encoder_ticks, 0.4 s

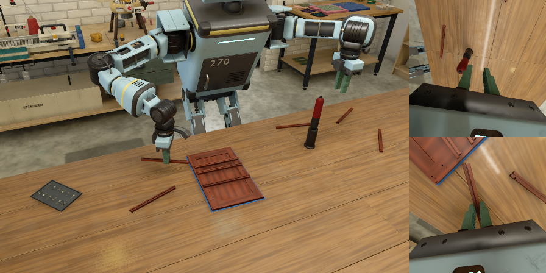R joints 97 72 -88 110 -101 76 -25, 435 -396 817, 0 0 -100, 90 -44 0, 11. L joints 123 45 -80 92 -84 104 -45, 534 260 1052, 0 0 -100, 100 -7 0, 25. Torso joints 412. Base. Camera 1407 -618 1604, -77 30 -57, 35 94 1
3150,2871,1044,3298,899,2918,1764,11,3449,2555,1134,3099,1091,3235,1537,25,412,0,0,2048

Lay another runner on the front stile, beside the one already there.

3172,2701,1046,3234,883,2957,1749,0,3451,2555,1135,3099,1092,3236,1538,25,411,0,0,2048
